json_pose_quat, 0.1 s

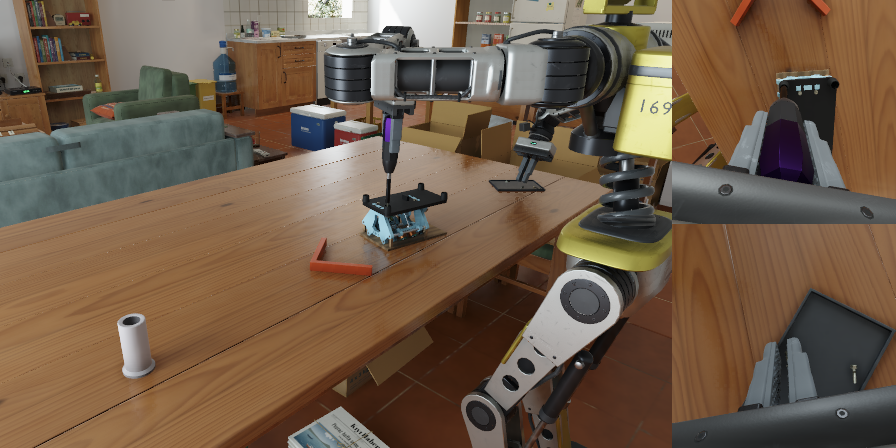R 370 -488 38, 3 54 -84, 100 -5 0, 9. L 402 143 246, 1 1 -100, 86 -51 0, 32. Base. Camera -271 1029 520, 63 -67 -38, -73 -69 1
{"right": {"position": [0.370, -0.488, 0.038], "rotation": [0.194, -0.697, -0.660, -0.204], "gripper": 0.009}, "left": {"position": [0.402, 0.143, 0.246], "rotation": [0.001, -0.868, -0.497, -0.005], "gripper": 0.032}, "base": [0.000, 0.000, 0.000]}

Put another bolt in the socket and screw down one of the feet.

{"right": {"position": [0.370, -0.489, 0.031], "rotation": [0.191, -0.699, -0.660, -0.201]}, "left": {"position": [0.402, 0.143, 0.247], "rotation": [0.000, -0.868, -0.497, -0.005], "gripper": 0.022}}
